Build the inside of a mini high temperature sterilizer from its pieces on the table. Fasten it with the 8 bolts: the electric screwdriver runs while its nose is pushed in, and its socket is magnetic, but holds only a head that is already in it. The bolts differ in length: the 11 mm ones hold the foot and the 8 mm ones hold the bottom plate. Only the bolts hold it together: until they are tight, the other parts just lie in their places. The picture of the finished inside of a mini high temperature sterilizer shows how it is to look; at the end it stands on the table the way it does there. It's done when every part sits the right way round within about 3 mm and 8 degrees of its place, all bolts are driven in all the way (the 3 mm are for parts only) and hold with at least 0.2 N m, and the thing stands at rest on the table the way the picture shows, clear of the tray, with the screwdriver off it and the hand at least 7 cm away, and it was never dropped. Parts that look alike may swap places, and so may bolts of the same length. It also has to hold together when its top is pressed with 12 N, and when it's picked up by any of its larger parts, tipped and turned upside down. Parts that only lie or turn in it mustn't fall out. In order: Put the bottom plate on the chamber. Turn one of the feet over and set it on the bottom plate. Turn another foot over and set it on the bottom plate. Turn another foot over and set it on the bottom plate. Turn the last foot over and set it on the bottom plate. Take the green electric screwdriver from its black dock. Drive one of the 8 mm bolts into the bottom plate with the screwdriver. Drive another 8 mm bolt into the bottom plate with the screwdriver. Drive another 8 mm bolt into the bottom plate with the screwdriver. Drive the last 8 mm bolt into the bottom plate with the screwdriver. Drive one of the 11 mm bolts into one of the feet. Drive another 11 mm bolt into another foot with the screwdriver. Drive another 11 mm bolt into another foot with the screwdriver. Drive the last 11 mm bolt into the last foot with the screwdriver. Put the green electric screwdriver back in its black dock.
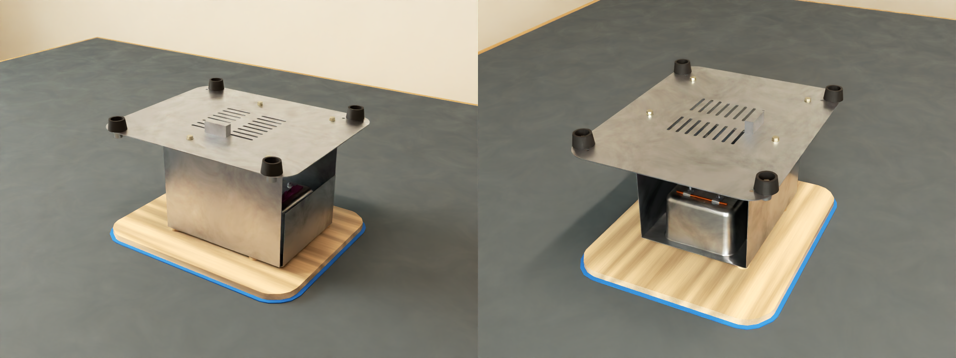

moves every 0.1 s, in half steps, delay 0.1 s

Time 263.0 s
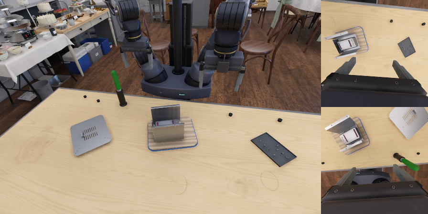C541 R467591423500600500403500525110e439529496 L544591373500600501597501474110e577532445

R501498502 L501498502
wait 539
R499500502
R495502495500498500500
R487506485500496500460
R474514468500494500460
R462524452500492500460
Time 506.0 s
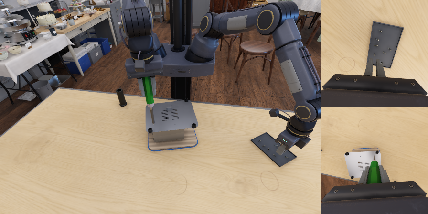C541 R483588366500600499401500489027e468509442 L608655344499600500587501549009e590545401

hold
L499498502
hold
hold
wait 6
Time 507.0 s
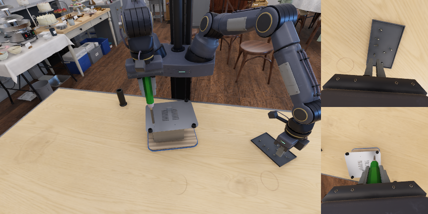C541 R483588366500600499401500489027e468510442 L608656344500600500587500549009e590546400

hold
hold
hold
hold
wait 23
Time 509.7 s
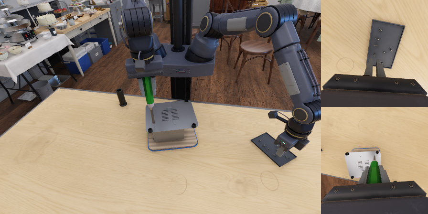C541 R483588366500600499401500489027e468510442 L608656344500600500587500549009e590546400

hold
hold
hold
hold
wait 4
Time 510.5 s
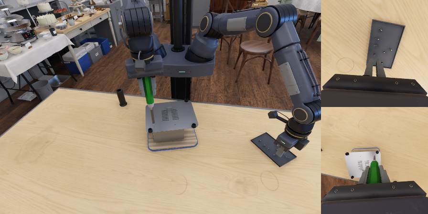C541 R483588366500600499401500489027e468510442 L608656344500600500587500549009e590546400

R499500504 L499502502
R497504505 L499508502
R498510507 L497516505
R498514509 L497522505
R499516511 L497524505500502500500
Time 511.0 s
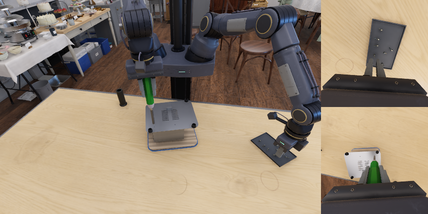C541 R483590367500600499401500489027e467509442 L608659344500600500587500549009e590548400

R498510507 L499520502
R497506505 L499514502
R497502503 L501510502
R497502503 L501506502
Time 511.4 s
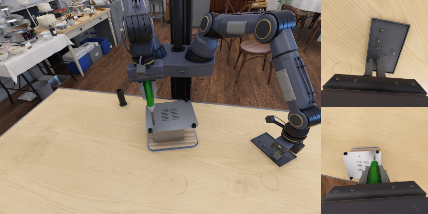C541 R482593368500600499401500489027e467510442 L608663344500600500587500548009e591551399

R499502502
R498502501
hold
R499498502
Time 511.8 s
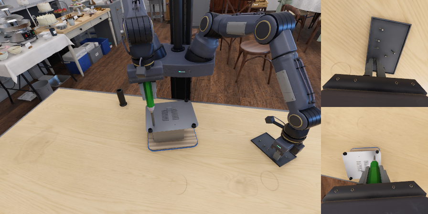C541 R482594367500600499401500489027e467510441 L608664344500600500587500548009e591551399

hold
hold
hold
hold
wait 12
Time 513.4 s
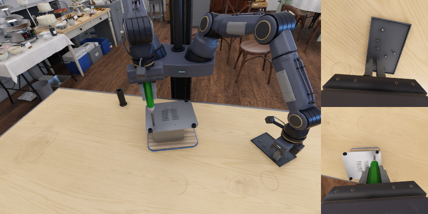C541 R482594368500600499401500489027e467510441 L608664344500600500587500549009e591551399

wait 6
R499498502
hold
hold
R498500501
R498502501
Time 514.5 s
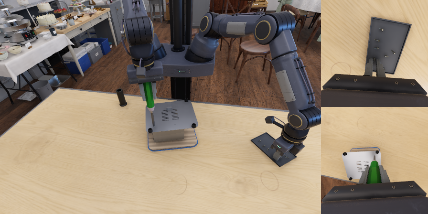C541 R482594367500600499401500489027e467510441 L608664344500600500587500549009e591551399

R499504502
R497504505
R497504505
R497508503
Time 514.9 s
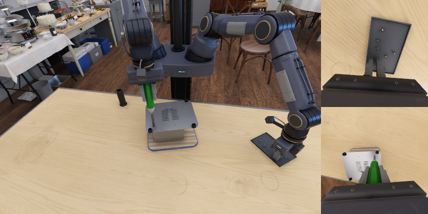C541 R482595368500600499401500489027e467510441 L608664344500600500587500549009e591551399

hold
R499506502
hold
hold
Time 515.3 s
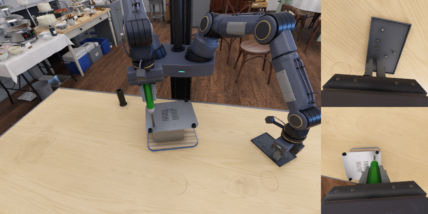C541 R482595367500600499401500489027e467511441 L608664344500600500587500549009e591551399

hold
R499506502
hold
hold
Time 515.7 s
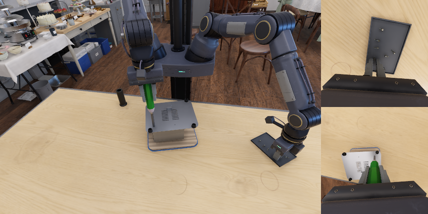C541 R482596367500600499401500489027e467511440 L608664344500600500587500549009e591551399

R499506502
hold
hold
hold
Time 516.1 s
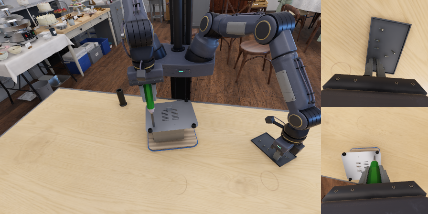C541 R482596367500600500401500489027e467511440 L608664344500600500587500549009e591551399

hold
hold
R499506502
hold
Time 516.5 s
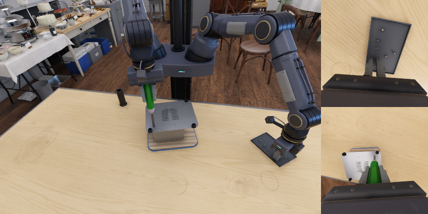C541 R482596367500600500401500489027e467511440 L608664344500600500587500549009e591551399

hold
R497506503
hold
hold
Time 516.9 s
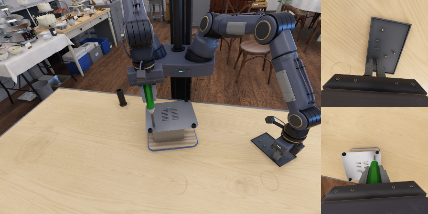C541 R482596367500600500401500489027e467511440 L608664344500600500587500549009e591551399

hold
hold
R499506502
hold
